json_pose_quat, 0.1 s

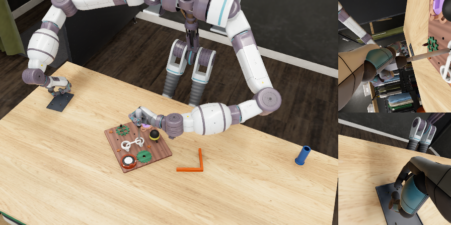R 503 -553 788, -9 -7 -99, -83 56 4, 3, tips 24 41 133, 27 75 135, 9 55 93. L 642 -43 937, 60 -74 -32, 74 66 -13, 0, tips 84 -118 98, 31 -42 81, 7 -45 71. Base. Camera 1550 543 2149, -64 -26 -72, -43 90 5
{"right": {"position": [0.503, -0.553, 0.788], "rotation": [0.057, 0.468, -0.882, 0.009], "gripper": 0.003, "thumb": [0.024, 0.041, 0.133], "index": [0.027, 0.075, 0.135], "middle": [0.009, 0.055, 0.093]}, "left": {"position": [0.642, -0.043, 0.937], "rotation": [0.507, 0.298, 0.756, -0.287], "gripper": 0.000, "thumb": [0.084, -0.118, 0.098], "index": [0.031, -0.042, 0.081], "middle": [0.007, -0.045, 0.071]}, "base": [0.000, 0.000, 0.000]}

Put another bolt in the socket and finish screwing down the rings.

{"right": {"position": [0.502, -0.554, 0.786], "rotation": [0.055, 0.476, -0.878, 0.007], "thumb": [0.024, 0.042, 0.133]}, "left": {"position": [0.642, -0.043, 0.936], "rotation": [0.505, 0.299, 0.758, -0.286], "index": [0.031, -0.044, 0.078], "middle": [0.008, -0.049, 0.069]}}
